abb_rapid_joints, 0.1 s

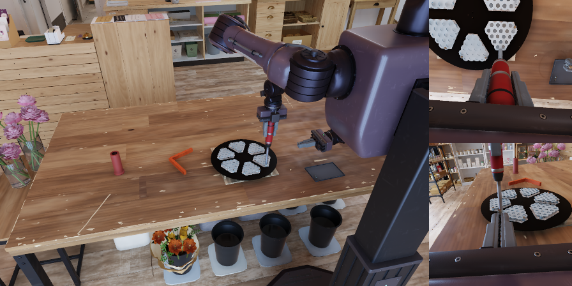R joints 43 31 -99 57 6 58 -137, 451 -14 880, 0 99 -13, 100 0 0, 2. L joints 99 28 -128 101 -56 2 -19, 450 140 965, -1 0 -100, 0 -100 0, 29. Torso joints 875. Base. Camera -520 563 1644, 80 -16 -58, -20 -98 -1
T_ROB_R: MoveAbsJ [42.8,30.8,-98.6,57.2,5.6,57.9,-136.7], vmax, fine, tool0;
T_ROB_R: g_MoveTo 1.7;
T_ROB_L: MoveAbsJ [99.5,28.3,-127.6,100.9,-56.0,2.4,-19.5], vmax, fine, tool0;
T_ROB_L: g_MoveTo 29.2;
Set_torso [875.3];
Set_base [0.0,0.0,0.0];

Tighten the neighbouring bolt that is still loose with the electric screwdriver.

T_ROB_R: g_MoveTo 0.0;
T_ROB_L: MoveAbsJ [99.4,28.3,-127.5,101.2,-55.9,1.9,-19.2], vmax, fine, tool0;
T_ROB_L: g_MoveTo 0.3;
